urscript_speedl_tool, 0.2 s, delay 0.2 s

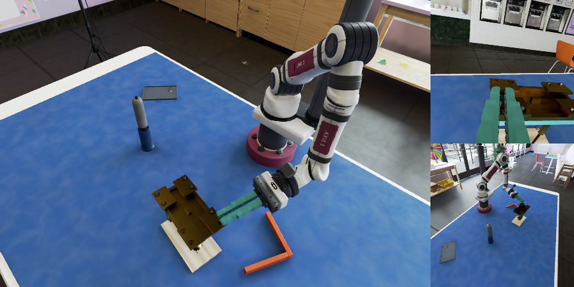R 30 540 293, -88 17 -44, -46 -7 89, 6. Camera 724, 2 73 69, 100 -2 0

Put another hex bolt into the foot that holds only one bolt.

speedl(in_tool([-0.011, -0.001, -0.003, 0.00, 0.00, 0.00]), a=5)
rq_move(255)
